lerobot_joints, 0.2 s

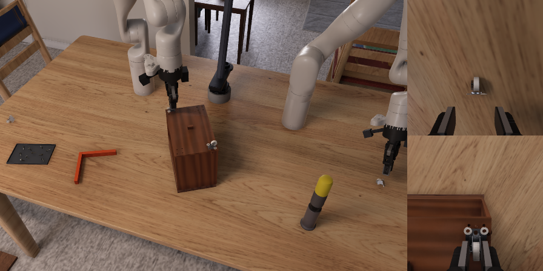R joints 26 18 -23 101 8 63 -110, 348 -63 234, 0 -1 -100, -86 -51 0, 11. L joints -80 30 -2 134 -82 22 86, 252 662 71, 43 12 -90, -86 35 -36, 40. Camera 1150 309 967, -67 -22 -71, -32 95 1
{"right_j1.pos": 25.5, "right_j2.pos": 17.7, "right_j3.pos": -22.5, "right_j4.pos": 101.4, "right_j5.pos": 7.8, "right_j6.pos": 62.6, "right_j7.pos": -110.2, "right_grip.pos": 13, "left_j1.pos": -80.2, "left_j2.pos": 30.3, "left_j3.pos": -1.9, "left_j4.pos": 133.5, "left_j5.pos": -81.6, "left_j6.pos": 22.5, "left_j7.pos": 86.1, "left_grip.pos": 47}

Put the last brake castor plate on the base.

{"right_j1.pos": 26.6, "right_j2.pos": 18.3, "right_j3.pos": -22.2, "right_j4.pos": 101.8, "right_j5.pos": 9.0, "right_j6.pos": 62.1, "right_j7.pos": -111.7, "right_grip.pos": 8, "left_j1.pos": -80.7, "left_j2.pos": 33.5, "left_j3.pos": -3.4, "left_j4.pos": 133.7, "left_j5.pos": -90.6, "left_j6.pos": 21.6, "left_j7.pos": 95.3, "left_grip.pos": 47}
